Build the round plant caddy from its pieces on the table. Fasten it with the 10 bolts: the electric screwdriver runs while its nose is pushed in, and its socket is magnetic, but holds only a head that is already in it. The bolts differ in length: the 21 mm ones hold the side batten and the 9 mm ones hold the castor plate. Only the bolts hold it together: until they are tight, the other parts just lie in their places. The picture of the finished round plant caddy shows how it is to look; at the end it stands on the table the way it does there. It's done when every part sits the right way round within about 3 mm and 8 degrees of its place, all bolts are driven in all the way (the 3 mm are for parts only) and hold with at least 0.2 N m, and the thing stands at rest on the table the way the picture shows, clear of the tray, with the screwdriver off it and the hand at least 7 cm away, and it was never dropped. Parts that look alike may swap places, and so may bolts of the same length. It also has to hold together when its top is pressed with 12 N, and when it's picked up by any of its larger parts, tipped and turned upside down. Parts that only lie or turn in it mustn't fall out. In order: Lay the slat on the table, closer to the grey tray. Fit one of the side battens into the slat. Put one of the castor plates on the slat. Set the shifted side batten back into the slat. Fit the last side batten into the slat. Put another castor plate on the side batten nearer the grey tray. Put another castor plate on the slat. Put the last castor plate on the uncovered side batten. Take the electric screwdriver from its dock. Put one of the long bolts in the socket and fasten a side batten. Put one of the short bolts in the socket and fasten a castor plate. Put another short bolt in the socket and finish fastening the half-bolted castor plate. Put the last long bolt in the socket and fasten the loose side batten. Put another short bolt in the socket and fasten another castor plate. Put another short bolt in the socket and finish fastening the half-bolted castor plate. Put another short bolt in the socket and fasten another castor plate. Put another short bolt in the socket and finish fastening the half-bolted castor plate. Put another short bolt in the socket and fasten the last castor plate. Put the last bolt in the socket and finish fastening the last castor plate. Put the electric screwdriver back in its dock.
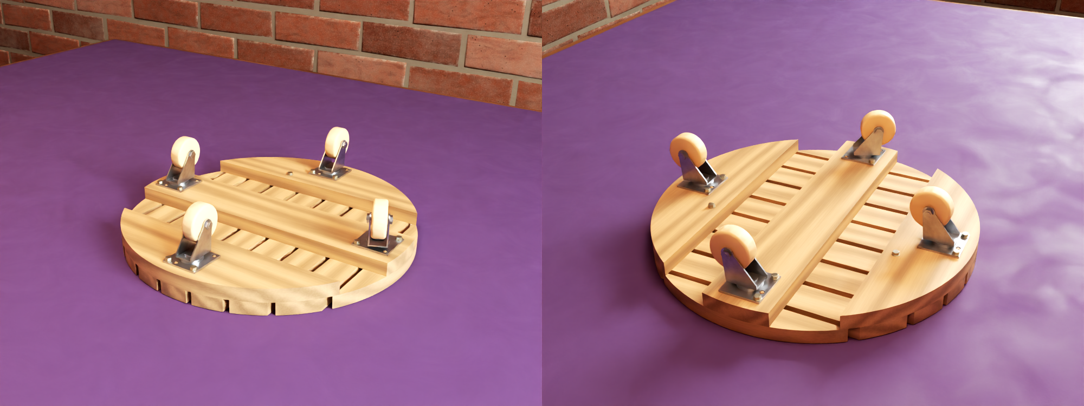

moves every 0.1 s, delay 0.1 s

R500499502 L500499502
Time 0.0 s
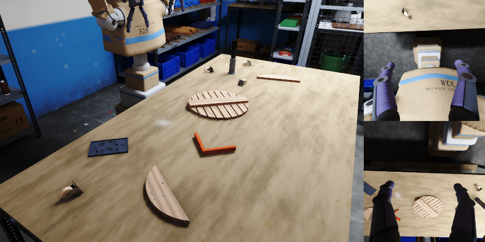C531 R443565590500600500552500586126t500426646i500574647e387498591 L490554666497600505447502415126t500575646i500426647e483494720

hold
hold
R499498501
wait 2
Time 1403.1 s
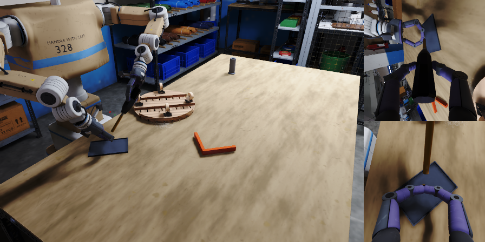C531 R427643456529582549588498452000t500494630i500504631e354566428 L446615486486557419510582556026t500521645i500479645e469552592

R500499501497494497500
R500499501498495497500 L500498502500500500500
R499498502499496497500 L499498502
R499498502499498498500
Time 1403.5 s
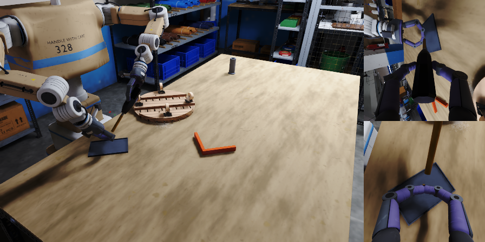C531 R427643456529582549591492460000t500494630i500504631e355565428 L447615486486557419510582556026t500521645i500479645e469552592

Ri500494496
Li500545473
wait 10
Lt500467483
hold
hold
hold
hold
hold
Rt500502499
hold
hold
hold
hold
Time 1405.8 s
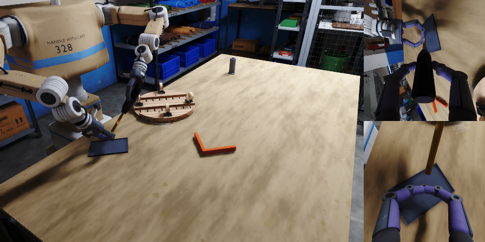C531 R427643456529582549592490462000t500494630i500504631e354565428 L446615486486557419510582556026t500521645i500479645e469552592

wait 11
L500498502501499501500
L500498501502497503500
L500497501503495506500
L499497501504494507500
L500498501505493508500
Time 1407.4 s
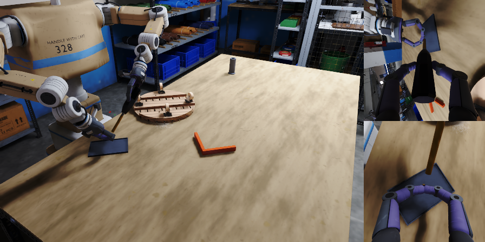C531 R427643456529582549592490462000t500494630i500504631e354565428 L447615486487559420504581559026t500521645i500479645e469551592

L500498501505494508500
L500498502504495506500
L499498502502497504500
hold
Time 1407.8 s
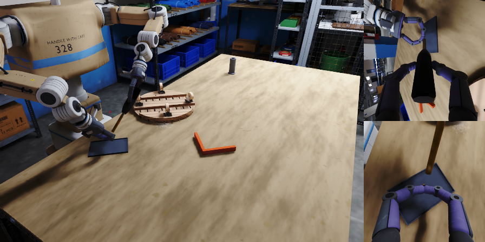C531 R427643456529582549592490462000t500494630i500504631e354565428 L447615486487563423489576564026t500521645i500479645e468551591

Ri500494495 L500498501500499500500t500467482
hold
L499497502500500500500
hold
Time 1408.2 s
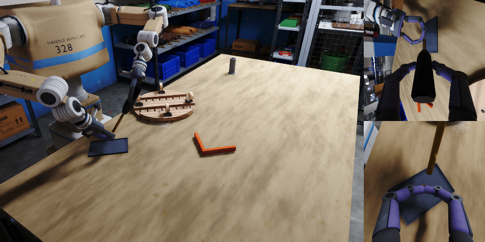C531 R427643456529582549592490462000t500494630i500504631e354565428 L447615486488563424487575565026t500521645i500479646e468551590

hold
hold
hold
hold
hold
hold
hold
hold
hold
hold
hold
hold
hold
Li500544473
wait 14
L497500499499501499500
L495502496i500544474
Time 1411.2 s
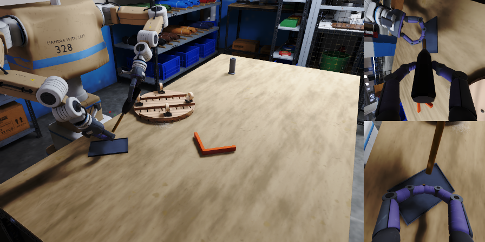C531 R427643456529582549592490462000t500494630i500504631e354565428 L447615486488564424487575565026t500521645i500479645e468551590

L494503495499501498500
L495502495499501498500
L495501496499501499500
L497500498
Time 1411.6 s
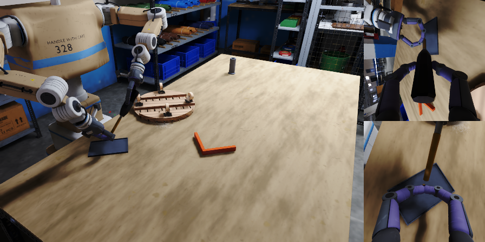C531 R427643456529582549592490462000t500494630i500504631e354565428 L445617483488563423490576564026t500521645i500479646e467553588

R499497501 L498499500
L498499500
L498499500
L498499500
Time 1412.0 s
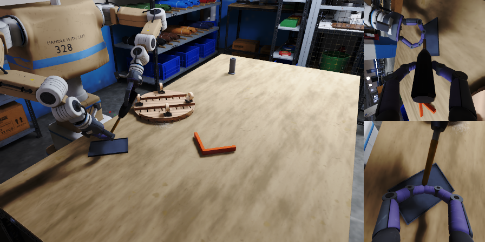C531 R427643455529582549592490462000t500494630i500504631e354565428 L444618482488563423491576564026t500521645i500479645e467553586

R500498502
L498498501
R500498503501503502500 L497498502
R500498503502506504500
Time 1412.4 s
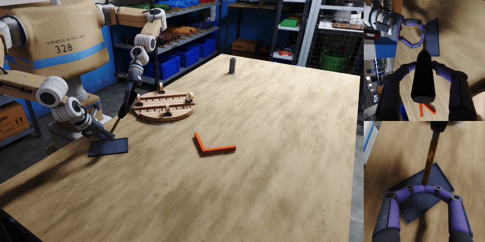C531 R427643455529582549592490461000t500494630i500504631e354565428 L443618482488563423491576564026t500521645i500479645e466554586

R499498503503508505500
R499498502504509505500
R500498502503507504500 L498498500502497504500
L498498500505494508500
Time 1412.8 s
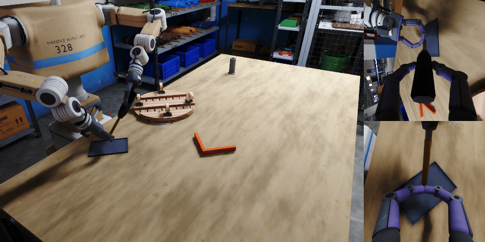C531 R427643456529582550587498451000t500494630i500504631e354566428 L443618482488563423491576564026t500521645i500479645e466554586

L499499500502498503500e498498495
L499499501496504495500
R500497503 L499499502493508490500
L500499502493509489500
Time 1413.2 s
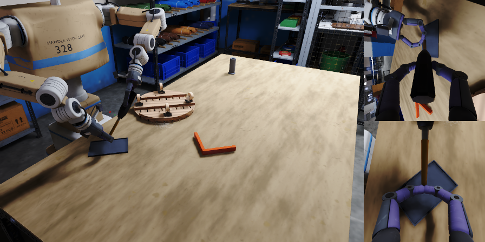C531 R427644455529582550586501449000t500494630i500504631e354566428 L443618481488563424488575565026t500521645i500478646e466553586

Ri500493495 L499499501495507493500
L499499501498503497500
Rt500502500
L499499501500500500500
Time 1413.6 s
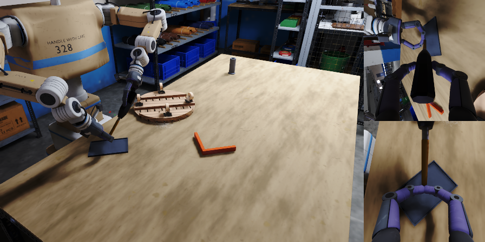C531 R427643456529582550586501449000t500494630i500504631e354566428 L443618482487559421502580560026t500521645i500479646e467554587

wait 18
L499497502
L500496503
L501495504
L502494506
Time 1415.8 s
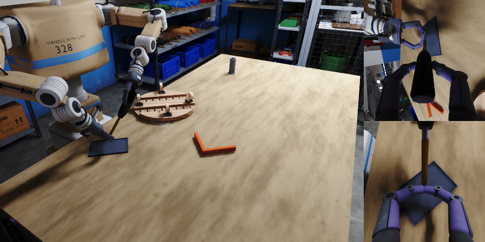C531 R427643456529582550586500449000t500494630i500504631e354566428 L443618482487560421502580560026t500521645i500478646e467554587

L503493507
L504493507500499501500
L504494507501498502500
R499499502 L504495507502497504500
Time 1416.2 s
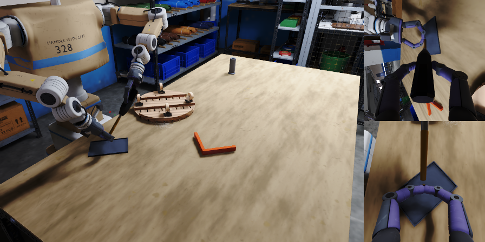C531 R427643456529582550586500449000t500494630i500504631e354566428 L444616484487560421501580560026t500521645i500478646e468553590

L503495506503497505500
R499499501499499499500 L502496504503496505500e499496499
R499498501498497498500 L502498503503495506500
R500498502498495497500 L501499502502496505500
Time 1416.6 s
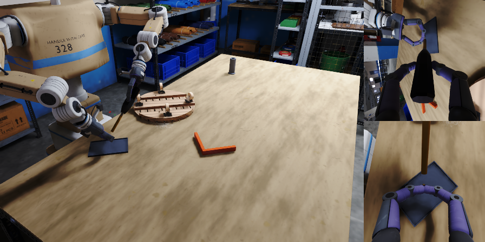C531 R427643456529582549586500449000t500494630i500504631e354565428 L446615486487562423493577563026t500521645i500478646e468551591

R500499502498495497500 L500500502502498503500
R501497501498494497500 L500497501501499502500
R500497501497494496500
R499498502498495497500
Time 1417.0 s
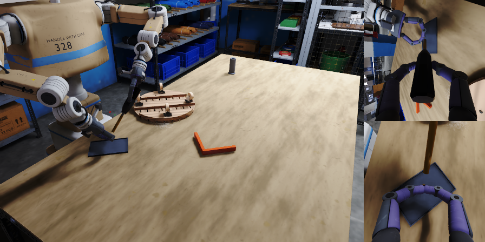C531 R427643456529582550590495457000t500494630i500504631e355564429 L446615486487564424486575565026t500521645i500478646e468551591

R499498502499496498500
R500498501499498499500
hold
hold
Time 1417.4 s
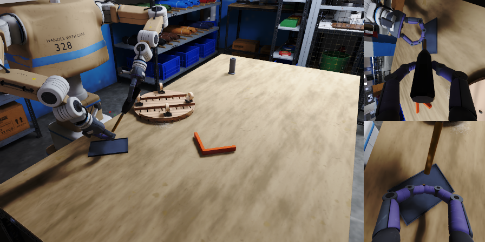C531 R427643456529582549592491462000t500494630i500504631e355564429 L446615486487564424485575565026t500521645i500478646e468551591

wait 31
L498499500499500499500
L496501497498502497500
L495502494498503496500
L496501493497503496500
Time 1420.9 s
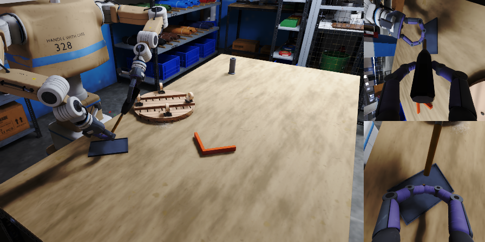C531 R427643456529582549592490462000t500494630i500504631e355564429 L446616485487563423488576564026t500521645i500478646e468552590

L497500495497503497500
L497501497
R499497502 L498500499
L498499500
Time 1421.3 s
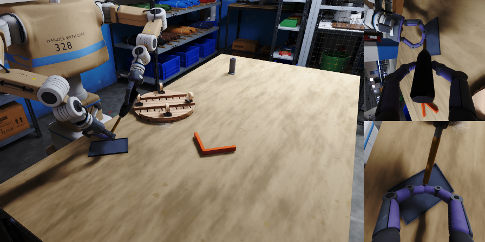C531 R427643456529582549592490462000t500494630i500504631e355564429 L444617482487561422494578562026t500521645i500478646e467553587

L498499500
hold
L498499500
L498499501
